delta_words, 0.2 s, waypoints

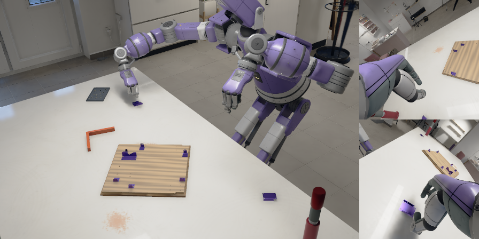R -287 932 1678, 1 100 -2, 41 -2 -91, 25, tips 16 19 107, 17 74 108, 6 44 74, -10 40 66. L 140 664 1078, 0 100 0, 67 0 74, 5, tips 15 -32 124, 15 -62 125, 7 -44 74, -10 -41 66. Base. Camera 983, -3 55 84, 100 6 0

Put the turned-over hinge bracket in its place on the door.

R right 1 down 11 near 2 tipaway 0t500500500i500501499m500500500r500500500 L right 0 close 1t500501500i500500500m500500500r500500500
